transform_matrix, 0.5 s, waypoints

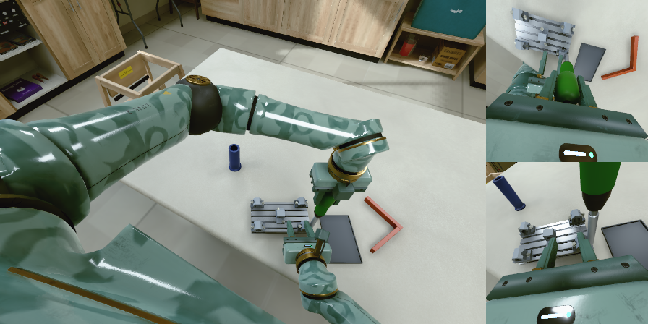R 419 40 61, 77 44 -47, 50 -86 1, 39. L 448 5 202, 0 1 -100, 50 -86 0, 36. Base. Camera 98 38 719, 53 31 -79, 50 -87 0
right matrix: 0.402 0.502 0.766 0.419 0.239 -0.865 0.442 0.040 0.884 0.005 -0.467 0.061; gripper: 0.039
left matrix: 0.865 0.502 0.001 0.448 0.502 -0.865 0.006 0.005 0.003 -0.005 -1.000 0.202; gripper: 0.036
base: 0.000 0.000 0.000

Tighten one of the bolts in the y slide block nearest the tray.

right matrix: 0.398 0.505 0.766 0.419 0.238 -0.863 0.446 0.040 0.886 0.005 -0.463 0.059
left matrix: 0.862 0.506 -0.002 0.448 0.506 -0.862 -0.004 0.005 -0.004 0.003 -1.000 0.199; gripper: 0.026
